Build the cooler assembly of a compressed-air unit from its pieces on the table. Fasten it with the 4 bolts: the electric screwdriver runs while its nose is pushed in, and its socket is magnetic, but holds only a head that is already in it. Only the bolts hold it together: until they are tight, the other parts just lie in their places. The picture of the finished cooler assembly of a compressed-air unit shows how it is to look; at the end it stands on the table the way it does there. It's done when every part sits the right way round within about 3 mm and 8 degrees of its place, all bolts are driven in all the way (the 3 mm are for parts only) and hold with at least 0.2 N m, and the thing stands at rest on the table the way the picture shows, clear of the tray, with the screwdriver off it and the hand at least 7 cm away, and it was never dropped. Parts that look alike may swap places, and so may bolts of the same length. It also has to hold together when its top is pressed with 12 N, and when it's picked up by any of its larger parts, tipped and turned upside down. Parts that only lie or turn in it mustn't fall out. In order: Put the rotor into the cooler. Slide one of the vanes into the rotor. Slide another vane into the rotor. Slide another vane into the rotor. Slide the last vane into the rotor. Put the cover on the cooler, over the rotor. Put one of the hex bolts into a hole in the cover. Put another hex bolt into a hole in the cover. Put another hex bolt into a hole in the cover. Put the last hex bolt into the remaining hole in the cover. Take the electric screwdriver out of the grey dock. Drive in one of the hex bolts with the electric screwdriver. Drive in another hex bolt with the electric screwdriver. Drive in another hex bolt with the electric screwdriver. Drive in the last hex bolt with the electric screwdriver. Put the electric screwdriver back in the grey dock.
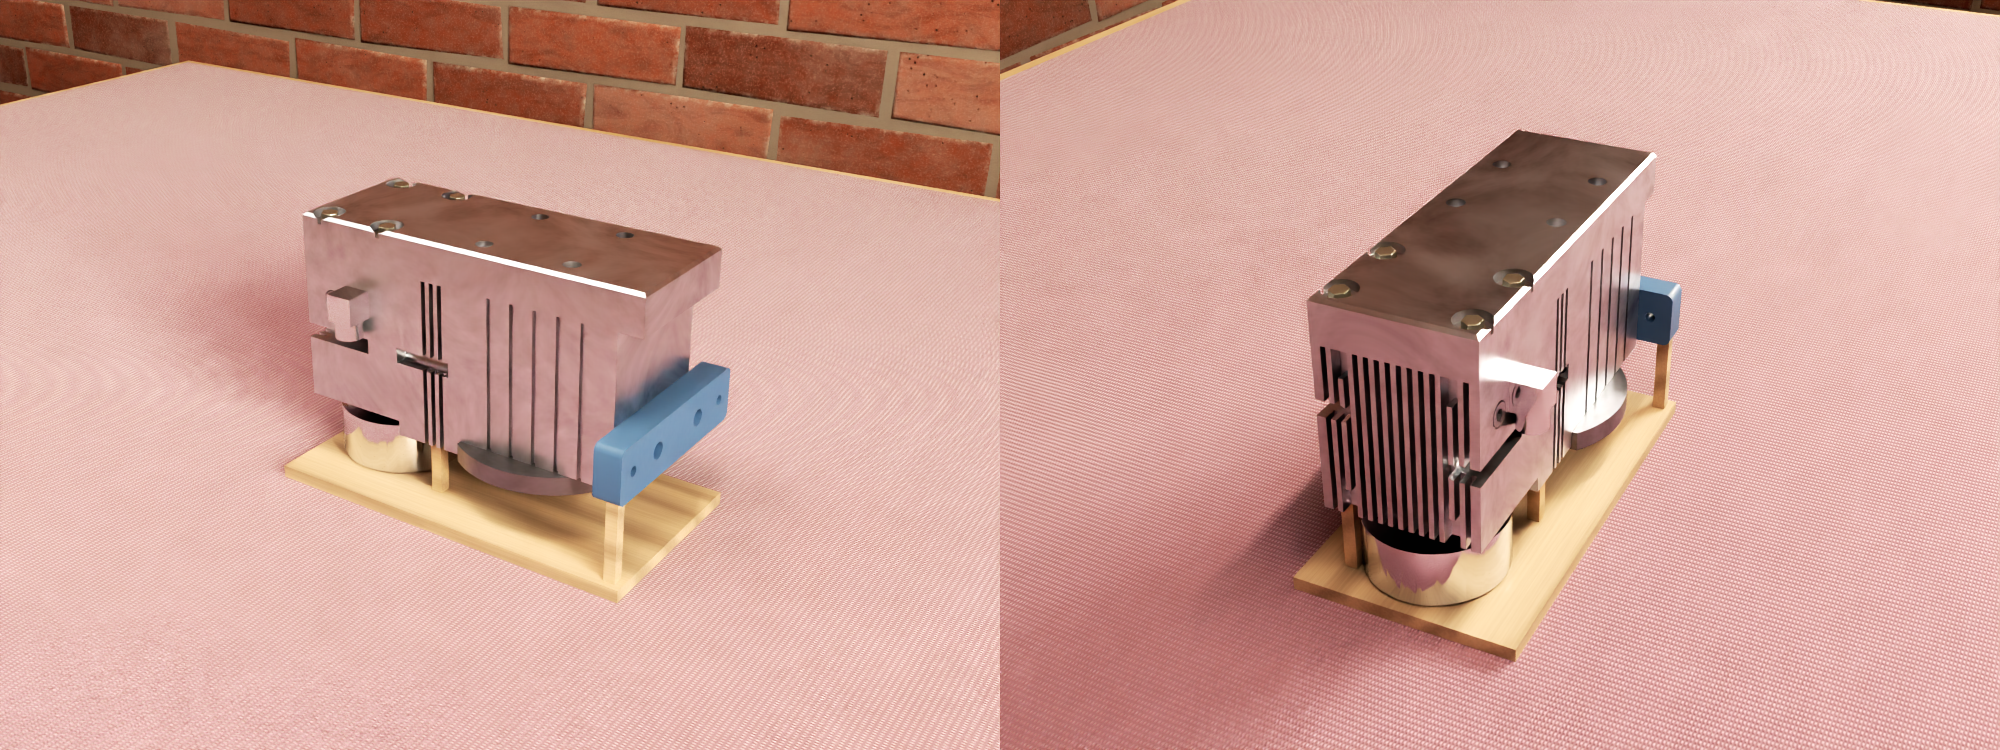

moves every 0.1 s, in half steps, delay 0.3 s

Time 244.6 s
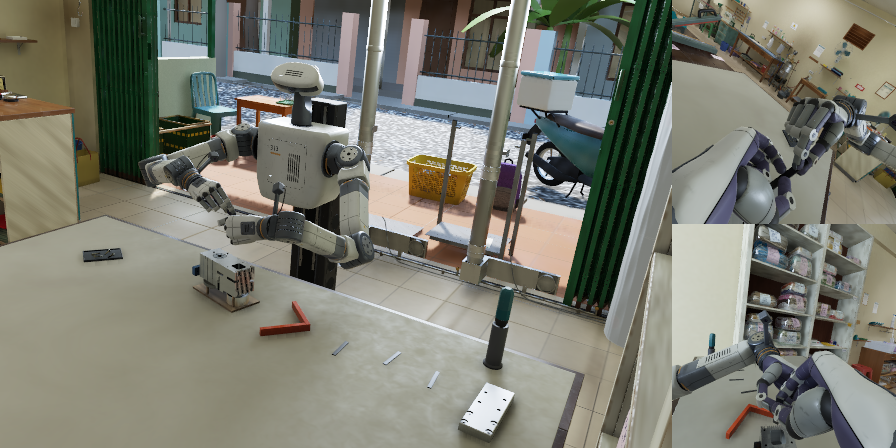C520 R438633629569569479526449418000t516539623i517554624m507544564r490541557l479541552e358635727 L440640628467534588594499535000t517462606i518443608m506455563r490458557l478458551e526662650

hold
Rr500501500
Rt500505499
hold
Rt500507498i501494498 Lt500498499i500502499
Rt500507497i501493497 Lt501500500i500501500
Rt500508497i501492497 Lt500502500i500498500
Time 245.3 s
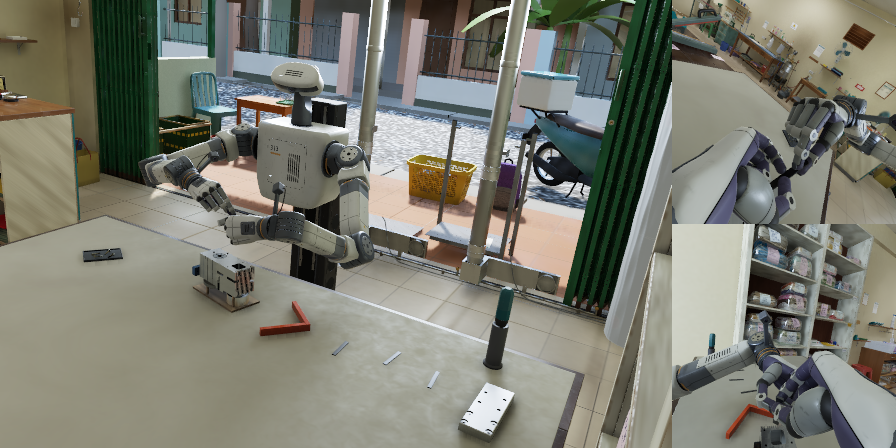C520 R438633629569569479526449418000t516540623i516554624m507545563r490543556l478542551e358635727 L440640628467534588594499535000t517462606i518443608m506455563r490458557l478458551e526662650

Lt500505500i499495500
Lt500509500i499491500m500501503r500500502l500501501
Lt500507500i499494500m500501506r500501504l500501504
Lm500500506r500501503l500501503
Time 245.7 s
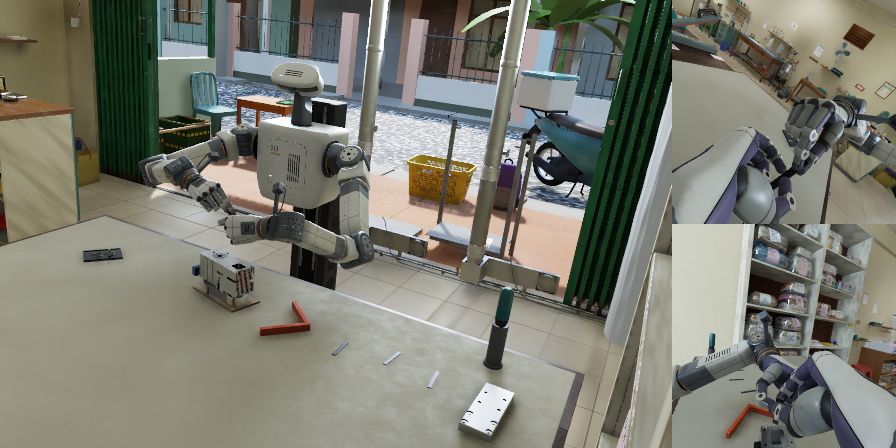C520 R438633629569569479526449418000t516540623i517554624m507545563r490543556l478542551e358635727 L440640629467534588594499535000t517464606i518442607m506455563r490458557l478458551e526662650

Lm500500506r500501506l501502503
L501500496m500500505l501502503
L505496490r500501505l501501503
L510492478r500500502
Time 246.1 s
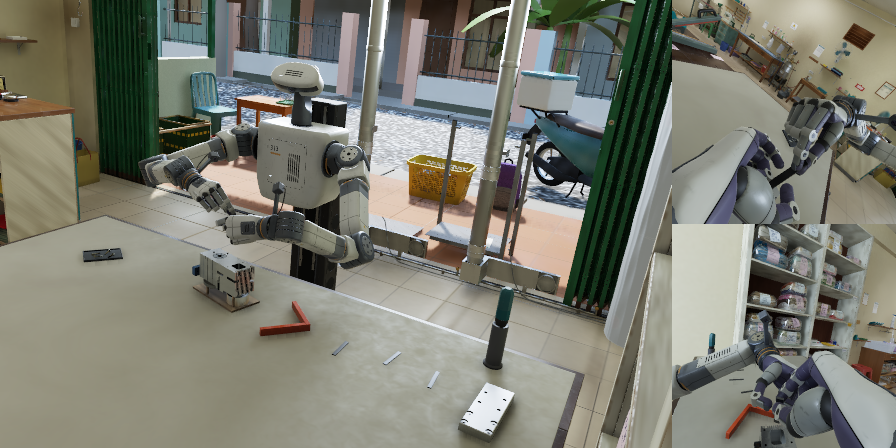C520 R438633629569569479526449418000t515540623i517554624m507545563r490543556l478542551e358635727 L440640629467534588594499535011t517471606i517435608m506456569r490459560l478460555e526662650

L515488462m500500501r500500501l500500502
L518482449r500500501
L520478442
L517482453
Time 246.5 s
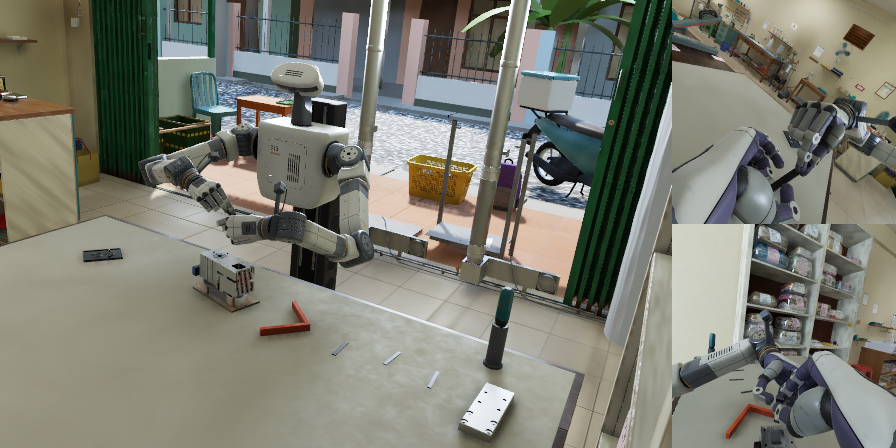C520 R438633629569569479526449418000t515540623i517554624m507545563r490543556l478542551e358635727 L442639625467534588594499535011t517471606i517435608m506456573r490460565l479461558e526660649

L509490476
L503496495
hold
hold
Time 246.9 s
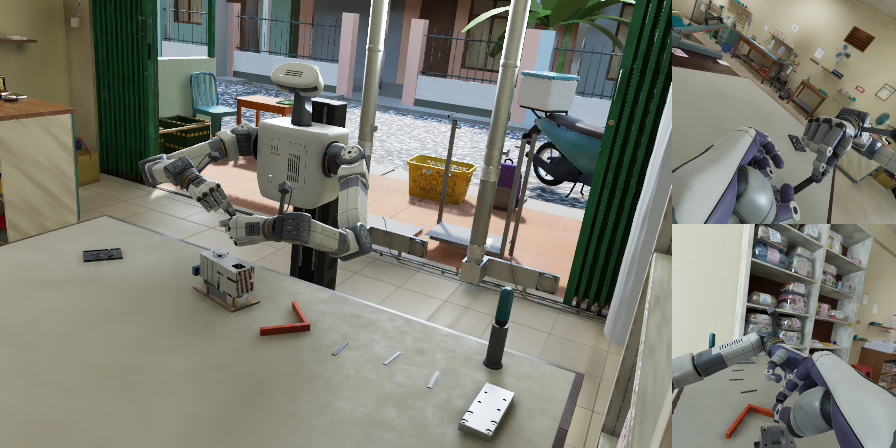C520 R438633629569569479526449418000t515540623i517554624m507545563r490543556l478542551e358635727 L445635615467534588594499535011t517471606i517435608m506456574r490460566l478462559e524653644

hold
Rt501508498
hold
hold
hold
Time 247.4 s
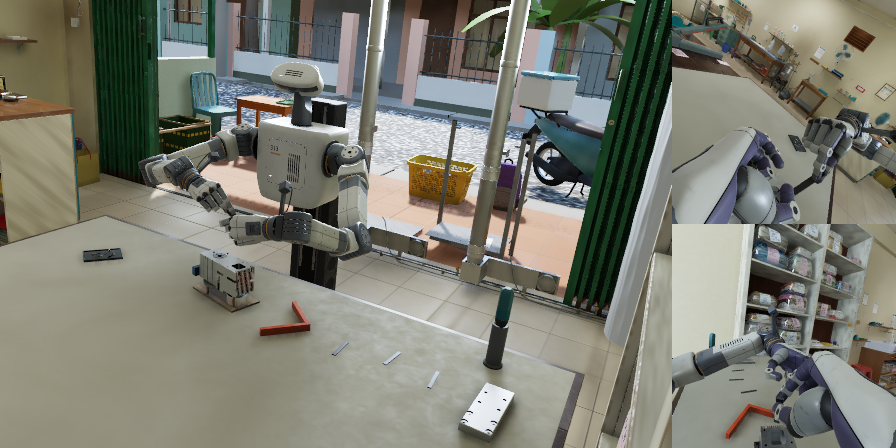C520 R438633629569569479526449418000t515540623i517554624m507545563r490543556l478542551e358635727 L445635615467534588594499535011t517471606i517435608m506456574r490460566l478462559e524652644

hold
hold
hold
Rt502508497
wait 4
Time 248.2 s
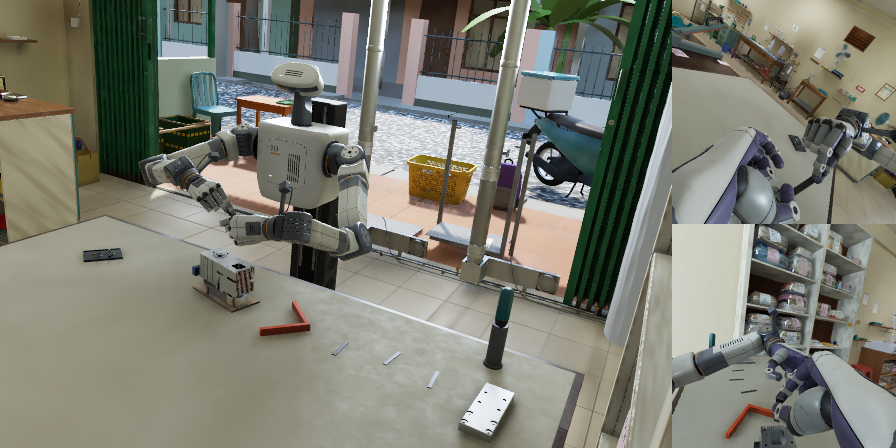C520 R438633629569569479526449418000t516541623i516554624m507545563r490543556l478542551e358635727 L445635615467534588594499535011t517471606i517435608m506456574r490460566l478462559e524653644

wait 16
Ri501491497
hold
hold
Rt501508497
hold
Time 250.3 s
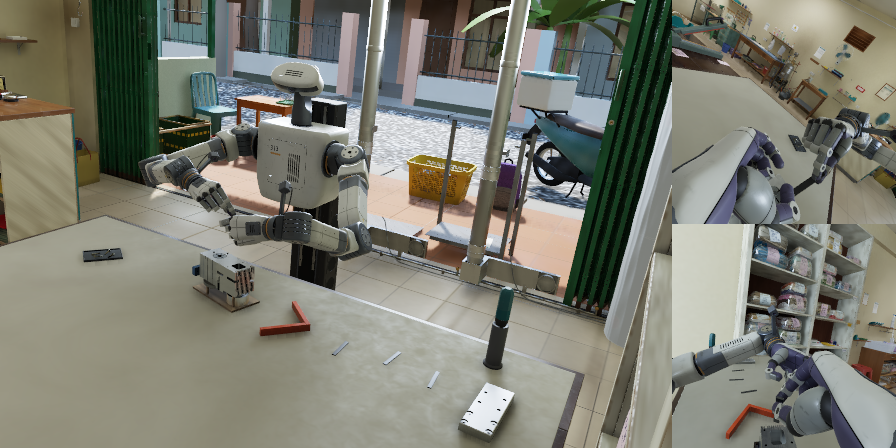C520 R438633629569569479526449418000t516541623i516554624m507545563r490543556l478542551e358635727 L445635615467534588594499535011t517471606i517435608m506456574r490460566l478462559e524653644

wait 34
L503496495
L507488488
R500500500500502500500 L515478481496500499500
L525472480491500497500
R501502498503506503500 L538472488486500494500
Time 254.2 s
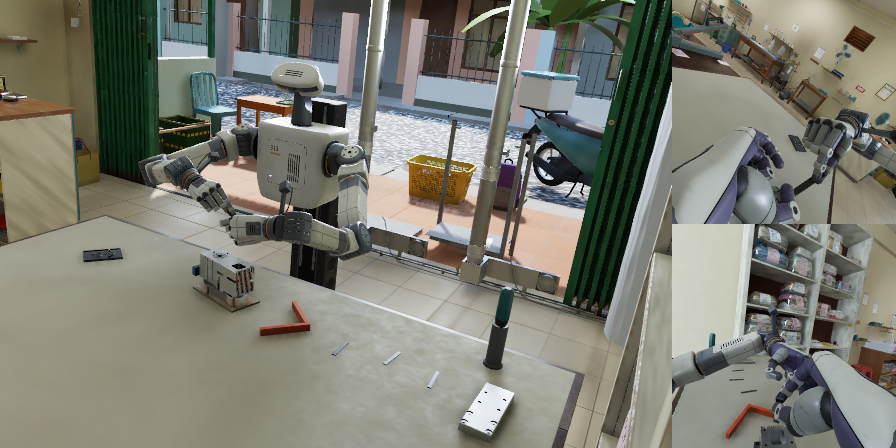C520 R438633629569569479526449418000t516540623i517553624m507545563r490543556l478542551e358635727 L446634614467534588594499535011t517471606i517435608m506456574r490460566l478462559e523651643

R501504498506512506500e487464500 L551474497479498492500
R503506495509520510500 L563478508471498488500
R505508494512524513500 L566484517469498487500
R505508494515528514500 L566486524466498485500
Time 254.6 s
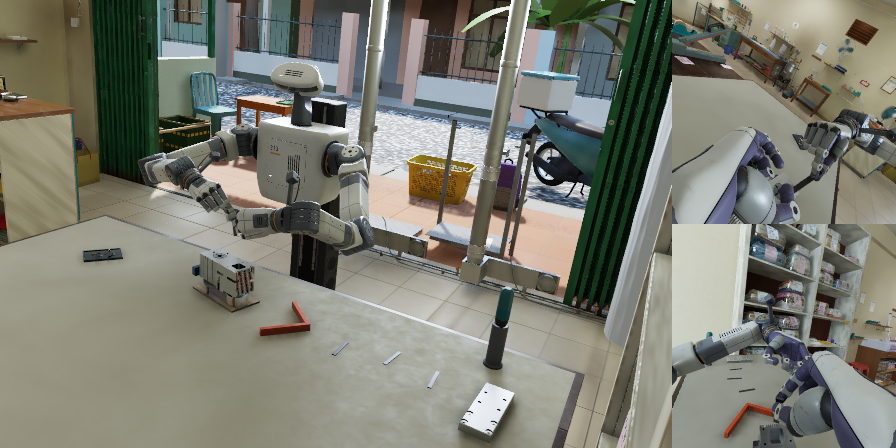C520 R438634629567571477523451416000t516540623i517553624m507545563r490543556l478542551e357632727 L453629611468544584594500535011t517471606i517435608m506456574r490460566l478462559e527647641

R504510493515532516500 L568490525466498485500
R503508491515534516500 L569490527466498485500e571482514
R505508490518532518500 L566492526466500485500
R506508492517532516500 L566490526466500485500e579472518
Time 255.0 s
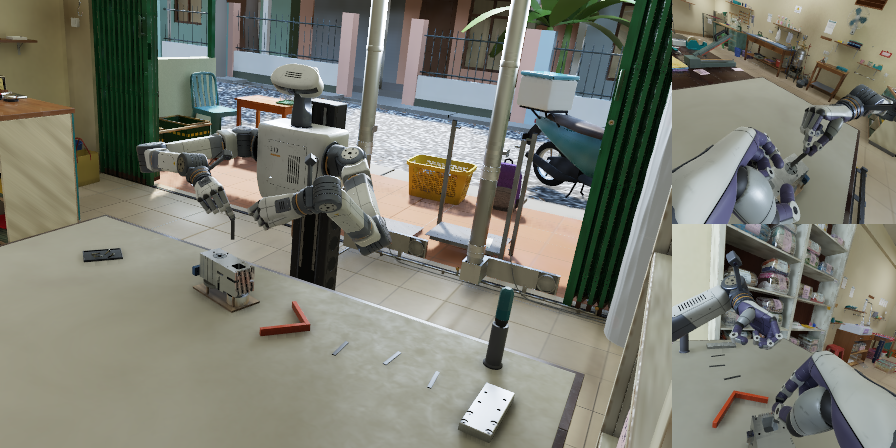C520 R438636627554579473510461408000t516540623i517553624m507545563r490543556l478542551e356622725 L467627615472566570593499538011t517471606i517435608m506456574r490460566l478462559e541645642

R506512492518534518500 L569492527466498485500e589466523
R503510491516534518500 L569490527466498485500
R505508490516532518500 L571490526466498485500
R505510490515532516500 L568492525466498485500
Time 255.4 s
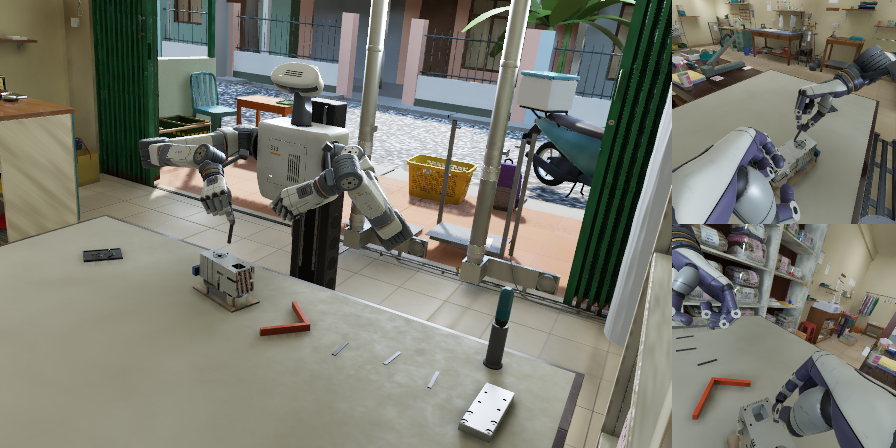C520 R438638626538588472492473404000t516540623i517553624m507545563r490543556l478542551e361617719 L481626620480583552592498539011t517471606i517435608m506456574r490460566l478462559e557640646

R505512490517532516500 L566492526466498485500
R505512490518532518500 L567492528466500485500
R505512490518532518500 L569494527466500485500
R505512490516532518500e559466461 L564494524469498487500
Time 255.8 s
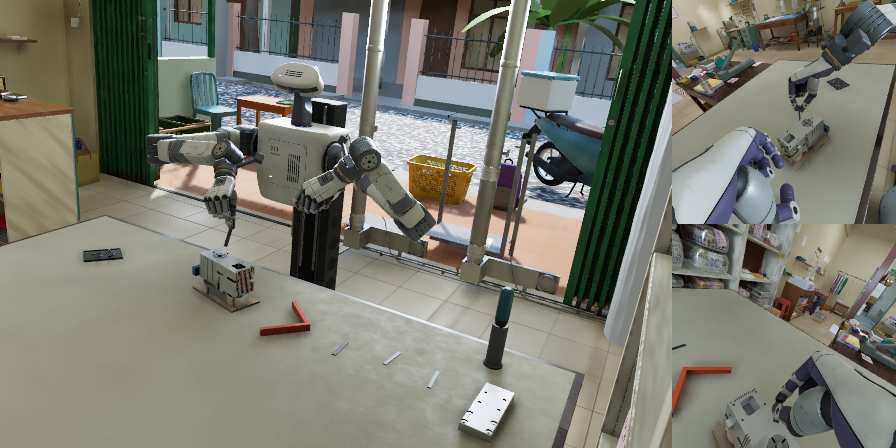C520 R439641624521595475472482406000t516540623i517553624m507545563r490543556l478542551e370611710 L496624624488595529591499541011t517471606i517435608m506456574r490460566l478462559e572634653

R505512488516532518500 L557494522474498489500
R504510486518532518500 L541496517479500492500
R505512488517532516500 L526500511486500494500
R505514488515528514500 L514500504493500496500
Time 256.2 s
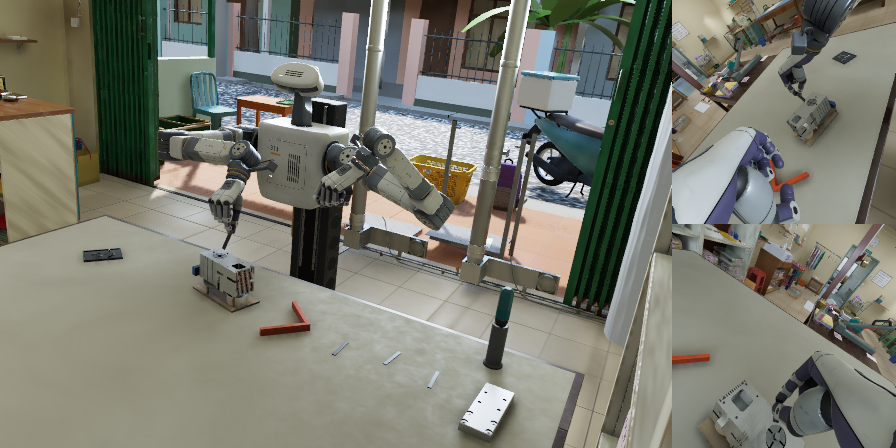C520 R439643622507598483455487411000t516540623i517553624m507545563r490543556l478542551e378607704 L508623628497600509591499542011t517471606i517435608m506456574r490460566l478462559e583629662

R503518489513526515500 L507500502
R501518491510520512500
R501518496507514508500
R501514498
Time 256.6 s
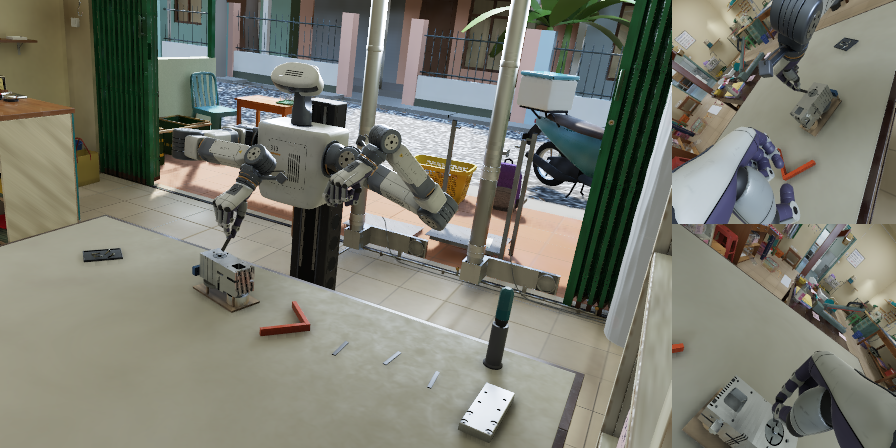C520 R439646620494600494439492422000t516540623i517553624m507545563r490543556l478542551e392603697 L513623629500600499591500542011t517471606i517435608m506456574r490460566l478462559e587631667

R499510498
R500506500500500500500
hold
hold
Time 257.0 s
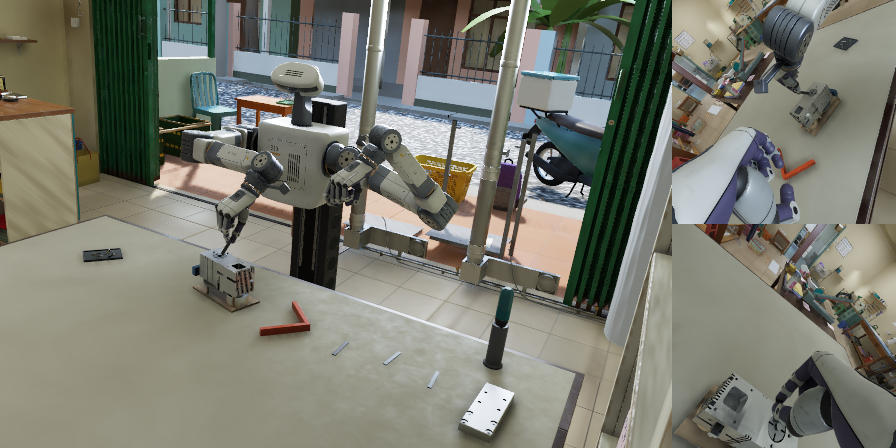C520 R439649619489599499432492427000t516540623i517553624m507545563r490543556l478542551e400604694 L513623630501600500591500542011t517471606i517435608m506456574r490460566l478462559e587631667

hold
Rt502508498
hold
hold
Ri501491497
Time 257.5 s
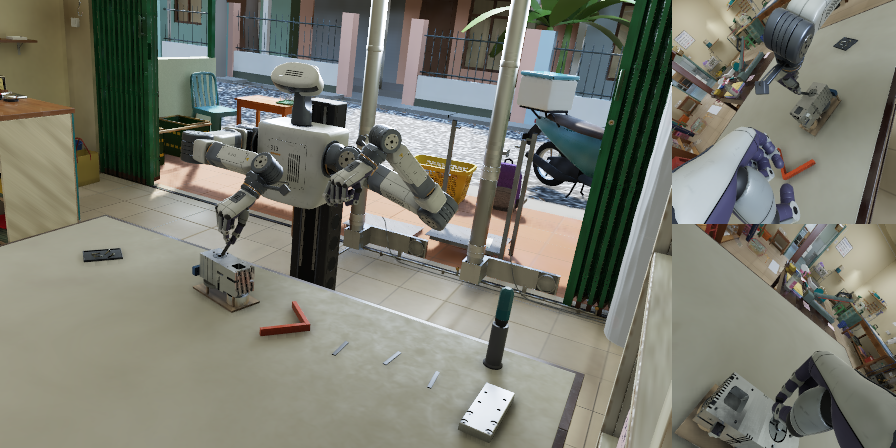C520 R439649619489599499432492427000t516540623i517553624m507545563r490543556l478542551e400604694 L513623630501600500591500542011t517471606i517435608m506456574r490460566l478462559e587631667

hold
Rt501509497i502490496
hold
hold
hold
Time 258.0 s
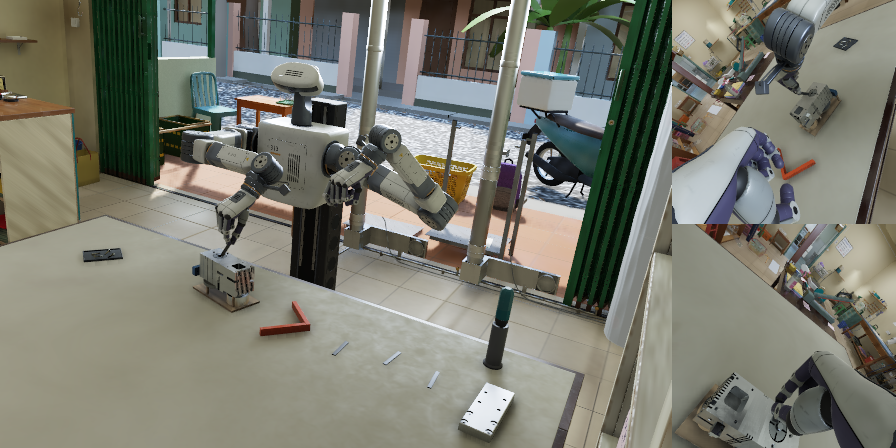C520 R439649619489599499432492427000t516540624i517553625m507545563r490543556l478542551e400604694 L513623630501600500591500542011t517471606i517435608m506456574r490460566l478462559e587631667

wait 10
Rt502510497
hold
hold
hold
hold
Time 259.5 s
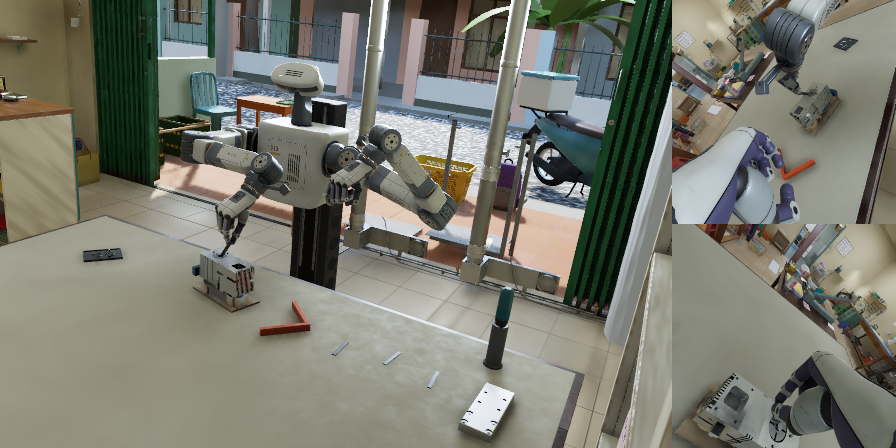C520 R439649619489599499432492427000t516540624i517553624m507545563r490543556l478542551e400604694 L513623630501600500591500542011t517471606i517435608m506456574r490460566l478462559e587631667

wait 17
Ri501491497
hold
hold
hold
hold
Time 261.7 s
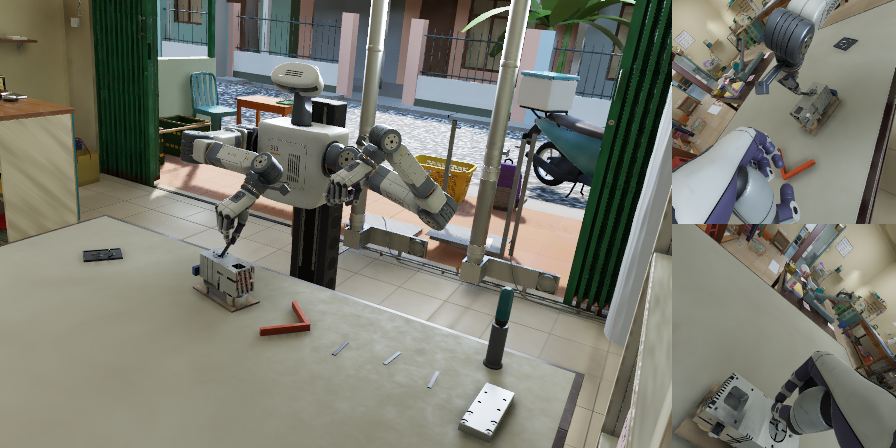C520 R439649619489599499432492427000t516540624i517553625m507545563r490543556l478542551e400604694 L513623630501600500591500542011t517471606i517435608m506456574r490460566l478462559e587631667

hold
hold
hold
hold
hold
Rt501510496
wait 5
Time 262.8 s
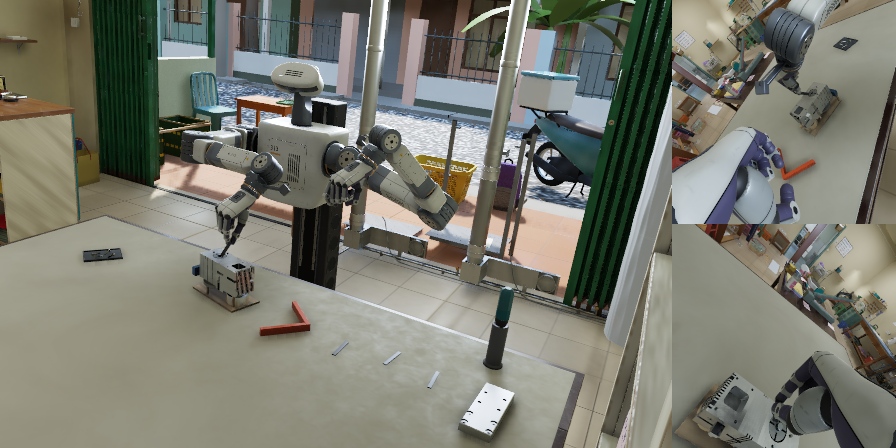C520 R439649619489599499432492427000t516540624i516553625m507545563r490543556l478542551e400604694 L513623630501600500591500542011t517471606i517435608m506456574r490460566l478462559e587631667

hold
hold
hold
hold
Ri502490496
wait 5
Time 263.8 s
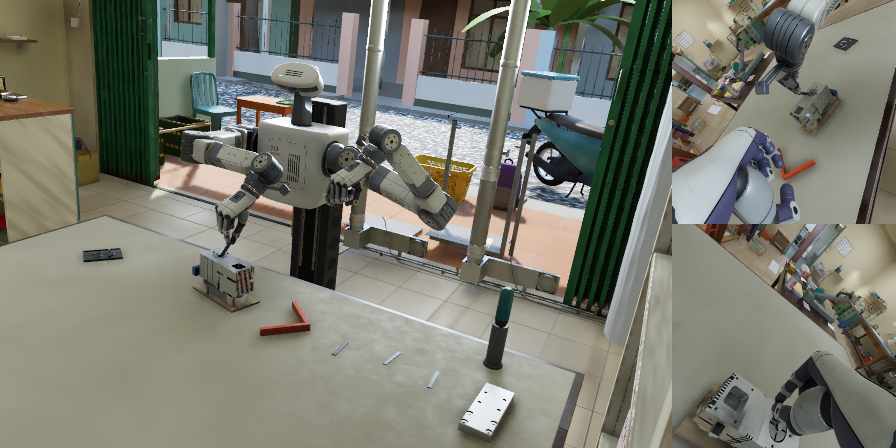C520 R439649619489599499432492427000t516540624i517553625m507545563r490543556l478542551e400604694 L513623630501600500591500542011t517471606i517435608m506456574r490460566l478462559e587631667

R501502502
R501504504
R502504506
R501504504
R501504502
R501506502
hold
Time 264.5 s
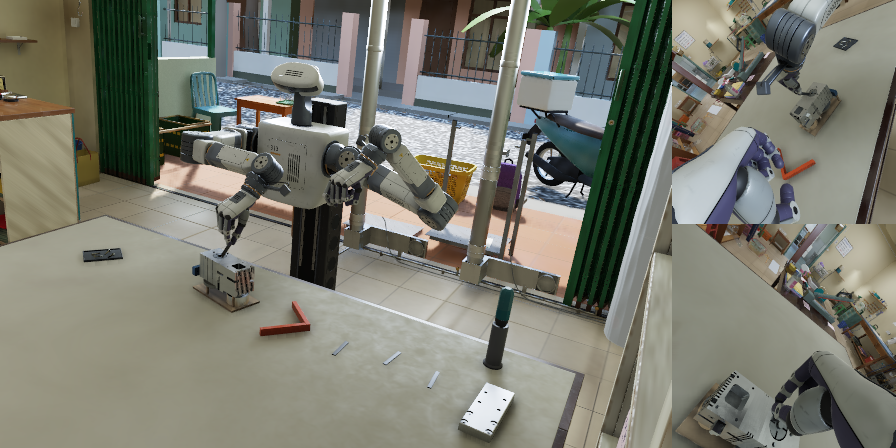C520 R439650620489599499432492427000t516540624i517553625m507545563r490543556l478542551e399605694 L513623630501600500591500542011t517471606i517435608m506456574r490460566l478462559e587631667

R500504500
R500504500
hold
R500500500
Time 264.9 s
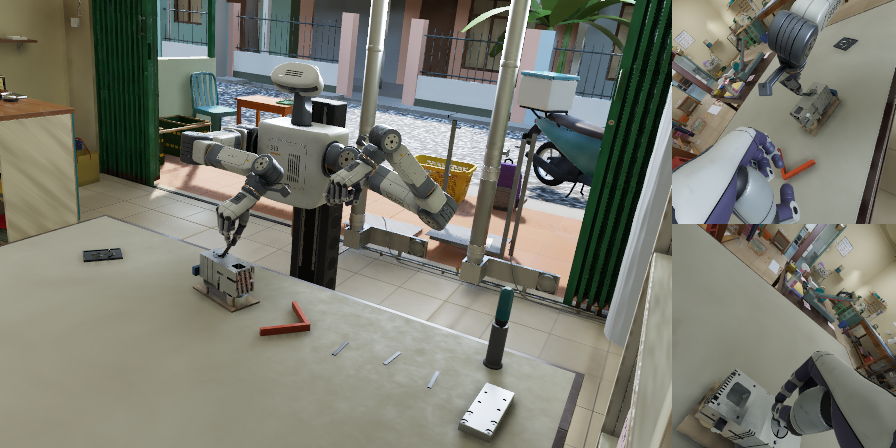C520 R440651620489599499432492427000t516540624i517553625m507545563r490543556l478542551e399605694 L513623630501600500591500542011t517471606i517435608m506456574r490460566l478462559e587631667

hold
hold
Rt502510497
hold
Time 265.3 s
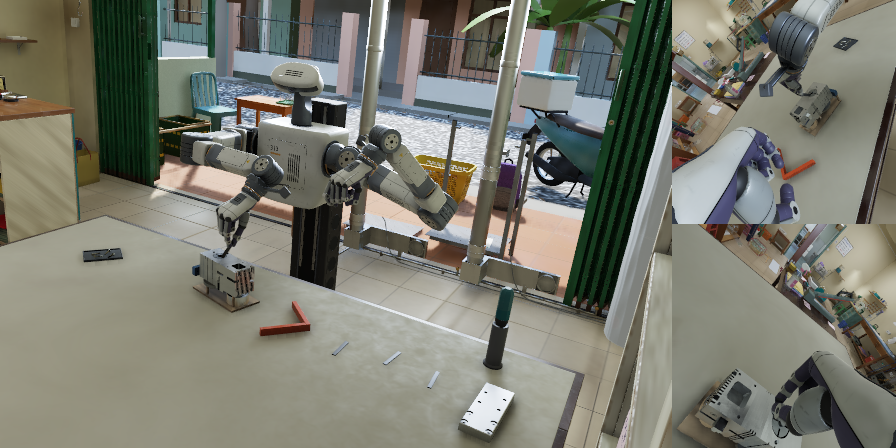C520 R440651620489599499432492427000t516540624i517553625m507545563r490543556l478542551e399606694 L513623630501600500591500542011t517471606i517435608m506456574r490460566l478462559e587631667

hold
hold
hold
hold
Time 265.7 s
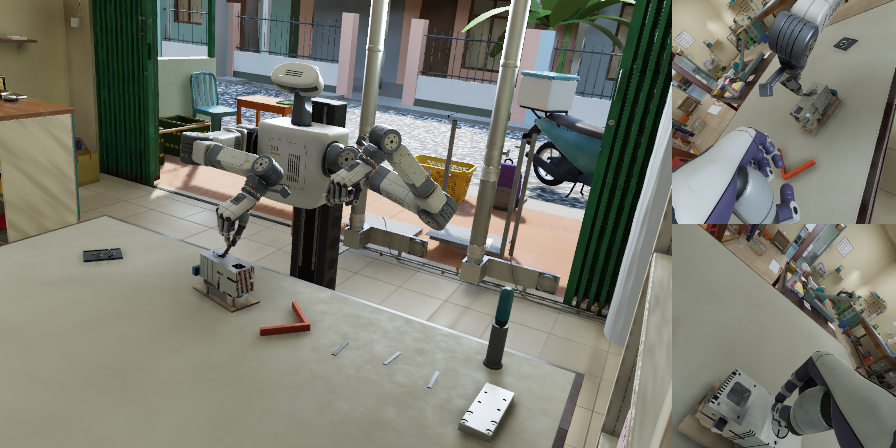C520 R440651620489599499432492427000t516540624i517553625m507545563r490543556l478542551e399605694 L513623630501600500591500542011t517471606i517435608m506456574r490460566l478462559e587631667

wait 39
Rt502510496
hold
hold
Rt502510497
Ri501491496
hold
hold
hold
